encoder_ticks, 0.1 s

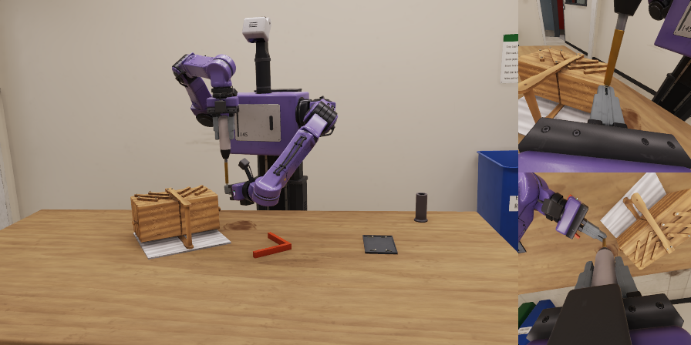R joints 133 -3 59 65 -6 -103 70, 509 52 1115, 0 0 -100, 26 -97 0, 35. L joints 97 19 37 59 63 -110 88, 514 61 938, -50 -86 -15, -87 50 0, 2. Torso joints 730. Base. Camera 1859 765 1324, -89 -39 -21, -40 92 -4
3558,2013,2718,2786,1981,879,2846,35,3153,2268,2468,2716,2760,796,3052,2,730,0,0,2048

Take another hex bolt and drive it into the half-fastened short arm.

3553,2018,2724,2792,1970,883,2850,1,3153,2268,2467,2718,2759,798,3049,0,730,0,0,2048
